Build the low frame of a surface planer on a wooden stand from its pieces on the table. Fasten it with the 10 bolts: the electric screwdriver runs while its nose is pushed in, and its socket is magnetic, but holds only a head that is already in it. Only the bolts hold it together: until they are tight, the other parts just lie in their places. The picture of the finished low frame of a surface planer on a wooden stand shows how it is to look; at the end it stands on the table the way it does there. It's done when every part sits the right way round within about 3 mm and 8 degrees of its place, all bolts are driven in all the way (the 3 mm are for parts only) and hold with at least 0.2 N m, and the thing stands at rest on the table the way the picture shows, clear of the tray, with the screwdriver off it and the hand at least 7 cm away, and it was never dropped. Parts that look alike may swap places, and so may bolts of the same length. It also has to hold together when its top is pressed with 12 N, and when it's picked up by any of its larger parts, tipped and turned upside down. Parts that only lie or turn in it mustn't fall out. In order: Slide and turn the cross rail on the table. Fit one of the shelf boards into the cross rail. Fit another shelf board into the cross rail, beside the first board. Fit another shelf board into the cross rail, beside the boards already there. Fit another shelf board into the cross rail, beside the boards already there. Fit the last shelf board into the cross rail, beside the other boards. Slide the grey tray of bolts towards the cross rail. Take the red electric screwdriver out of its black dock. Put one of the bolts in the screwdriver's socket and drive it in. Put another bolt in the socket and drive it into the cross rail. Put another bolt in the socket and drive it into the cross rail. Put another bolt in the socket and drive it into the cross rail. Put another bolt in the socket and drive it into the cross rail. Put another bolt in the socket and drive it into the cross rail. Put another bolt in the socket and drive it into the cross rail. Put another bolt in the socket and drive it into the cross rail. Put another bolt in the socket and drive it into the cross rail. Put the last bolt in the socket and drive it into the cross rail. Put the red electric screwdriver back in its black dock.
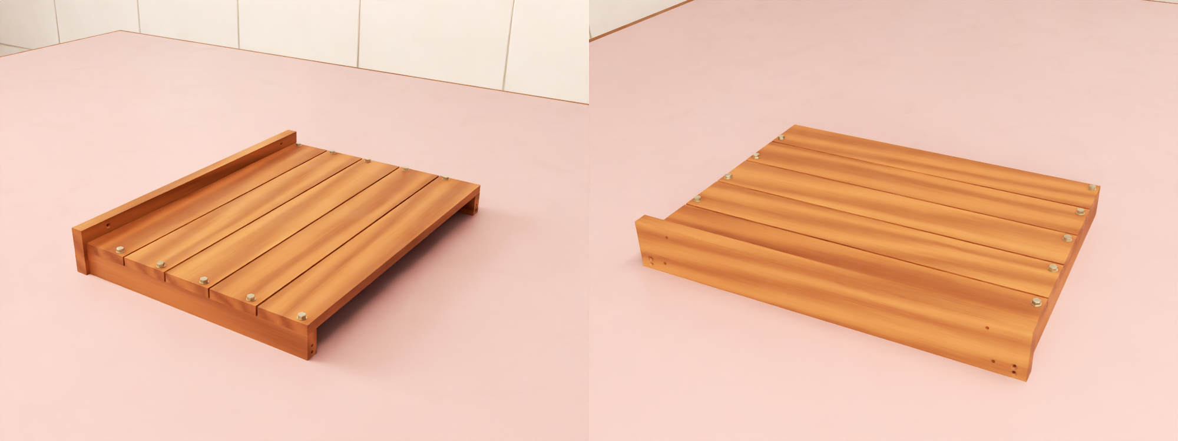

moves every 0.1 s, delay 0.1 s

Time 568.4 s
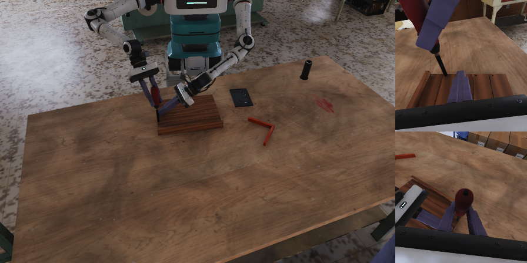C546 R453699490539571442417499444029e375644583 L450725504420553472467500594000e557671574

hold
R500507500
hold
hold
hold
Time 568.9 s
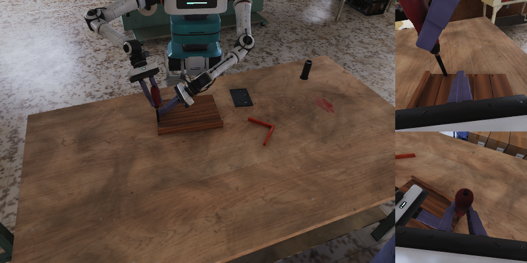C546 R453699490539571442417499444029e375644583 L450725504420553472467500594000e557671574

hold
R500507500
hold
hold
R500507500
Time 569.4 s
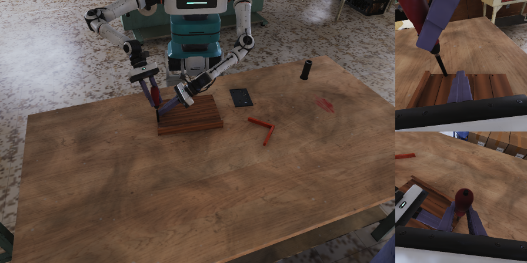C546 R453699490539571442417499444029e375644583 L450725504420553472467500594000e557671574

hold
R500508500
hold
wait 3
Re505536508
hold
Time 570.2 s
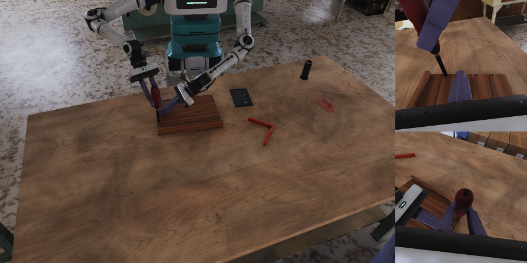C546 R453699490539571442417499444029e375644583 L450725504420553472467500594000e557671574

hold
hold
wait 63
R500507500
R500506500
R500503500
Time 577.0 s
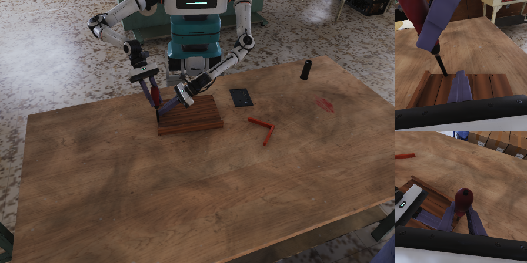C546 R453699490539571441417499444029e376653585 L450725504420553472467500594000e557671574

R500499500
R499494500
R499488500
R500477500 L501500501
R500469501 L502497502e505494498
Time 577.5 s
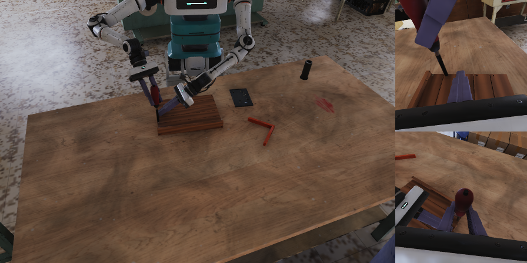C546 R453696490539571442417500444029e376652585 L450725504420553472467500594000e557671573

R500464503 L503492501
R499461507 L505486501
R498463512 L506483503499501499509
R496469517 L509482503497503498500
R497478519 L510484503494506497500
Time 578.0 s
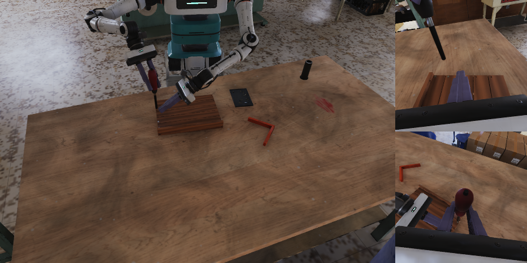C546 R452677493539571442417500444029e374645585 L452719504420553472467501594000e562667571

R497487515 L511487503492508495500
R499494510501500500500 L512490504490510494500
R499497504 L513492505489512493500
L514493505489512493500
L513492504489512493500
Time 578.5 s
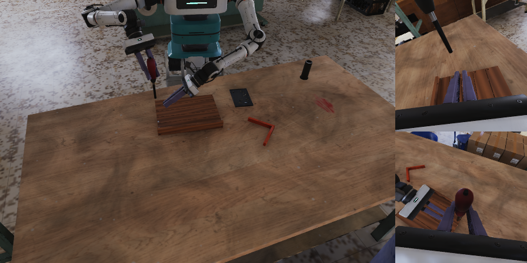C546 R451670500539572442417500444029e371642588 L459713506421556476484519597008e569662570

L513493504489512493500
L514494504489512493500
L514494505489512493500
L514494505489512493500
L514496506489513493500
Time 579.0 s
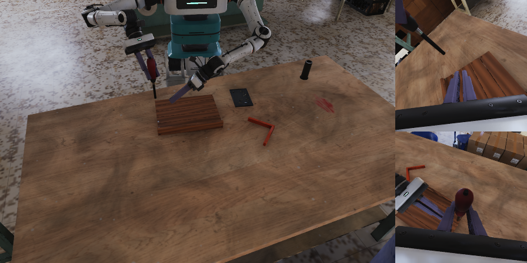C546 R451670500539572442417500444029e371642588 L466709509424562480509540591008e575659570

L514497506489513493500
L515497505490513494500e509491500
L516497504490513494500
L516497504489513493500
L514497505489513493500
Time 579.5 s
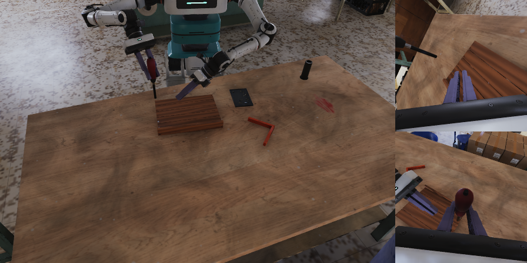C546 R451670500539572442417500444029e371642588 L475707511428567485536556575008e581654570

L515497505490513493500
L515498506490514494500
L516499505490514494500
L517500505491514494500
L517500505491514494500
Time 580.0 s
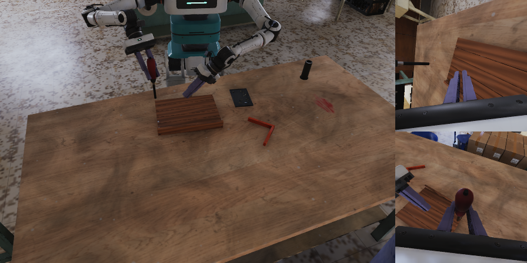C546 R451670500539572442417500444029e371642588 L483706514433573488560563550008e586652571

L517500505491514494500
L517500505491514493500
L518501505491514493500
L518502505491514494500
L518502505491514494500
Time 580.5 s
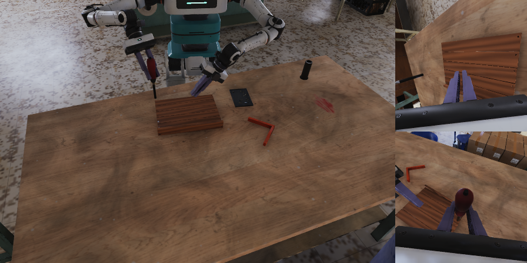C546 R451670500539572442417500444029e371642588 L493706516439579492577561519008e590649573

L518502504492515494500
L519502505492515494500e507493502
L519501505492515494500
L519501506493515494500
L519501506493515494500
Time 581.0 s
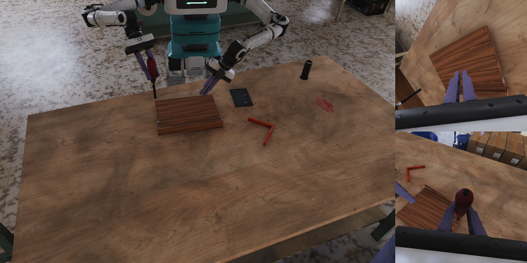C546 R451670500539572442417500444029e371642588 L503707519446584494584553486008e595646574

L519501506493515494500
L518501507493516494500
L518502507493516494500
L518503506494515494500
L519502505494515494500
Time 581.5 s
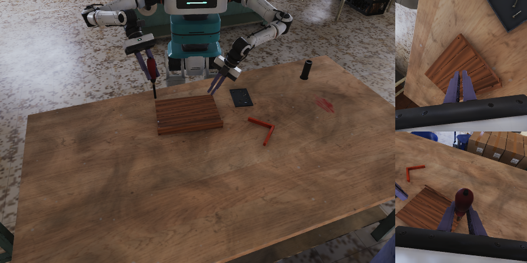C546 R451670500539572442417500444029e371642588 L514707522455589497580539455008e599644577

L520502505494516494500
L521503506494516494500
L521504507495516495500e508494505
L520504507496517495500
L520504507496517494500
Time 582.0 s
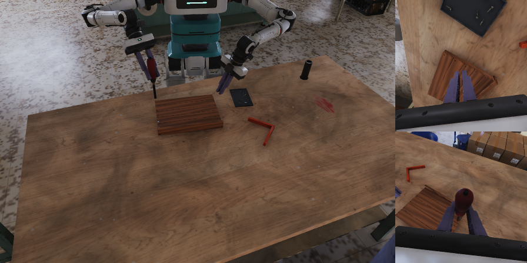C546 R451670500539572442417500444029e371642588 L525709525463593498565524428008e603642579

L520504508495516494500
L521504508495516494500
L521504507496516494500
L520505506496516494500
L521505507497517494500
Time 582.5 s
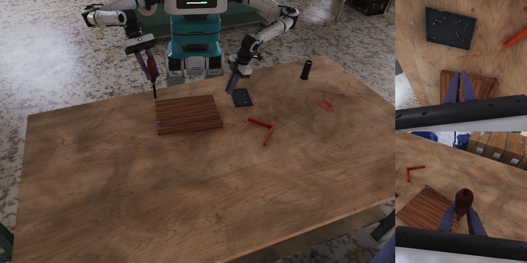C546 R451670500539572442417500444029e371642588 L536711529474596500541511410008e607641583

L522505507498517494500
L522506507498517494500
L521507507498517494500
L522507507498517494500
L521508507499516494500e506496505
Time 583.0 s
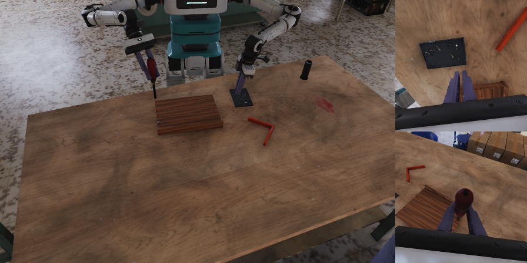C546 R451670500539572442417500444029e371642588 L548715533485599501510503401008e611640586

L519509506499516495500
L517510505499514495500
L514513505499511496500
L510516504499508497500
L506517502499504498500
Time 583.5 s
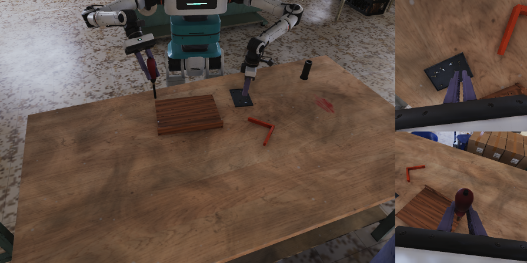C546 R451670500539572442417500444029e371642587 L558721536495600501482500402008e613640589

L503516501
L501512501500501500500
L501507501
L500503501
hold
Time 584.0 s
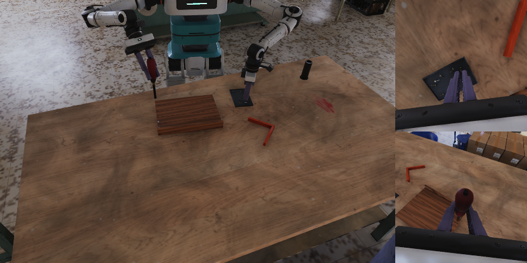C546 R451670500539572442417500444029e371642587 L560728537496600501478500403008e613643589

hold
L500500500
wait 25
L500500500500499500500
L499502500500497500500
L498504500500495500500
L498507499500493500500
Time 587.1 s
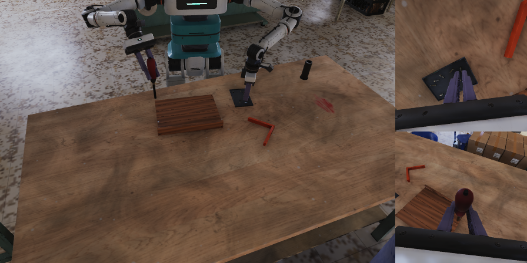C546 R451670500539572442417500444029e371642588 L560728537496600501480500402008e613643589

L499508499500491500500
L499509500500492500500
L499509500499494500500
L500506499
L501503499500499500500
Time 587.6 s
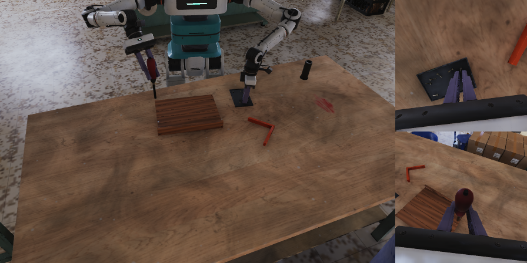C546 R451670500539572442417500444029e371642587 L559733536496600500494500400008e612645589

L501502499
L500501500
hold
L500501500500500500492
hold
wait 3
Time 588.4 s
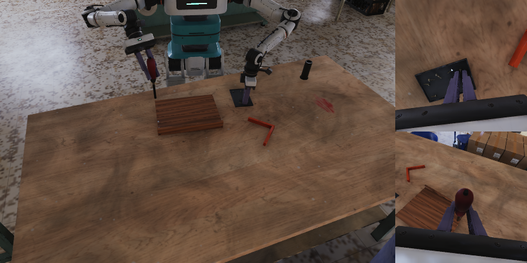C546 R451670500539572442417500444029e371642588 L560734536496600500495500400004e612646588

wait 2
L500499501
L500498501
L500495500
L500493500
L500493500
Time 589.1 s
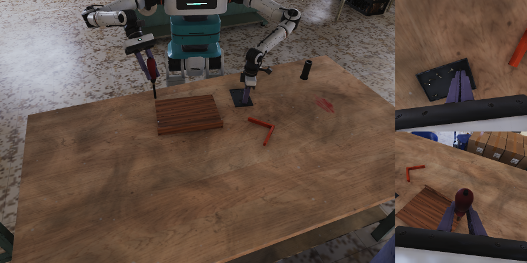C546 R451670500539572442417500444029e371642588 L559733536496600500495500400002e612645589

L500494500
L500495500e500494500
L500497500
hold
hold
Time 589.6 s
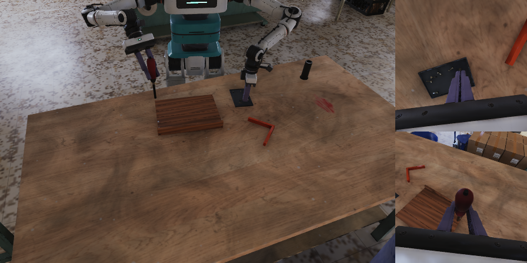C546 R451670500539572442417500444029e371641588 L559730536496600500495500400002e613643589

hold
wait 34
L500500500500500500509
L500498500
L500495500
L496491499498502499500
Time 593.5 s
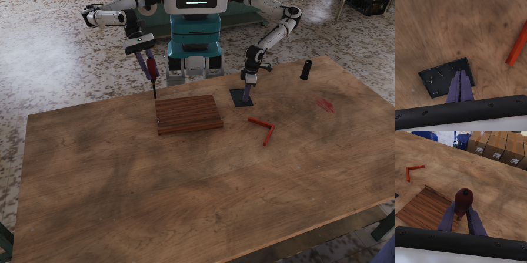C546 R451670500539572442417500444029e371641588 L559729536496600500495500400002e613643589

L491487497496504498500
L485483494494506496500
L480480492491509495500
L476478491490511494500
L474478490489512493500
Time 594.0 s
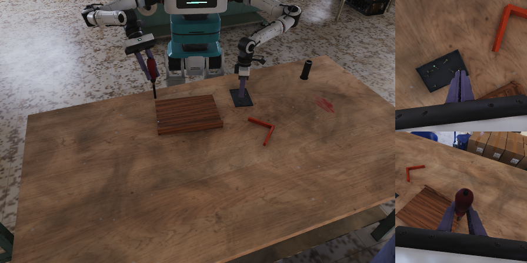C546 R451670500539572442417500444029e371641588 L552721533502599489483489402003e611640586

L473479490489512493500
L473481490488512493500
L473484491488512493500e482491483
L473486491488512493500
L472487491489512493500
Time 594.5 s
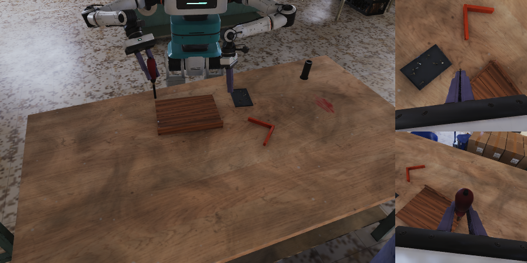C546 R451671500539572442417500444029e371642588 L537710528510593465458472414003e602636577

L470486491489512493500
L470488492488512493500
L470490491488512493500
L470491490488512493500
L470491490488513493500
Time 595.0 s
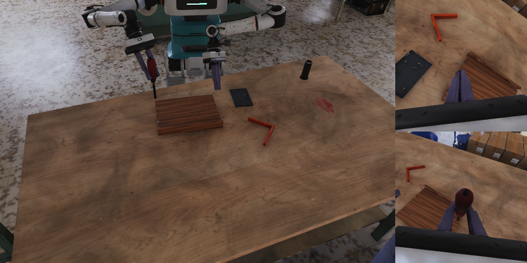C546 R451670500539572442417500444029e371643587 L520704523511581443436462433003e588634569

L470492490488513493500
L470493490488512494500
L470494490489512494500
L469494491489512493500
L468494492488513493500
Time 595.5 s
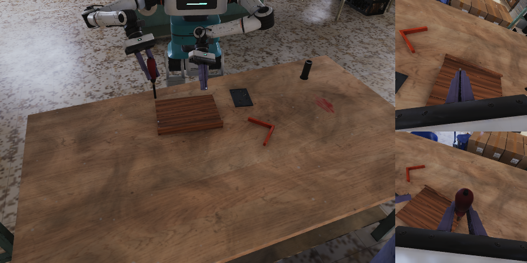C546 R451670500539572442417500444029e371643587 L503700518505565424418459460003e574633564

L469495492488513493500e473497495
Re499497502 L469498492488512493500
L469500491488512493500
L469501492489512493500
L470504494489513493500
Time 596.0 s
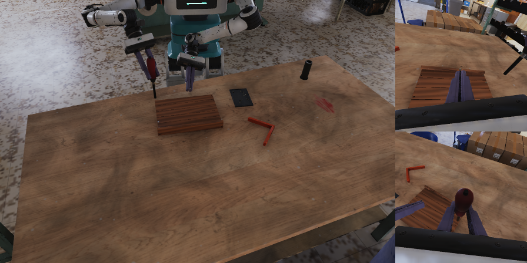C546 R451670500539572442417500444029e371642588 L486698513493546411407466490003e558632562

L469504493489513494500
L468505493489512494500
L468506493488512493500e482517503
L468507493488513493500e489525504
L469510493489513493500e494530506
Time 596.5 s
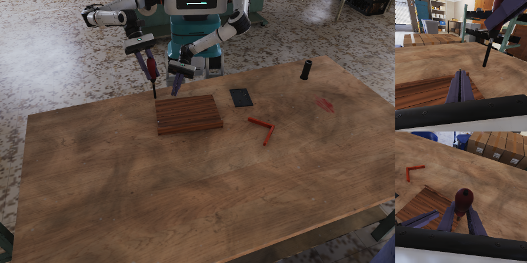C546 R451670500539572442417500444029e371642588 L468701509476527407404479518003e546638563

L469512494489513493500e494532508
L471512494489512494500e493530508
L474512494491510494500e493526508
L479509492493507496500e495521508
L486506491496505498500e497517507
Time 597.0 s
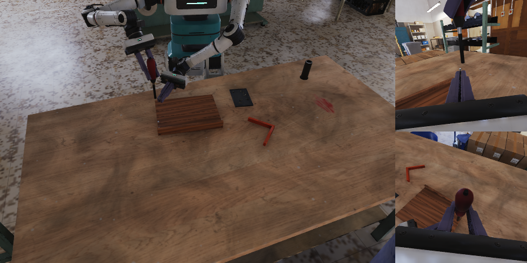C546 R451671500539572442417500444029e371642588 L452707506460513409409497540003e541654567

L492504493498503499500e501512505
L497502495
Le502505501
L500500499
hold
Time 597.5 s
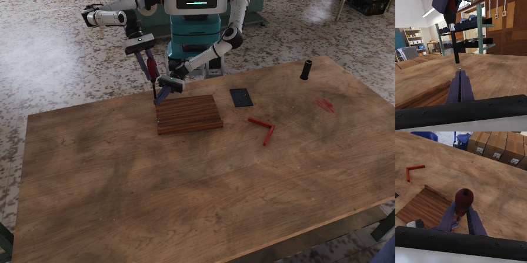C546 R451671500539572442417500444029e371642588 L448708503456511411410499544003e541660569

hold
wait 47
R500500501
R500501502
R500502502
R500503502
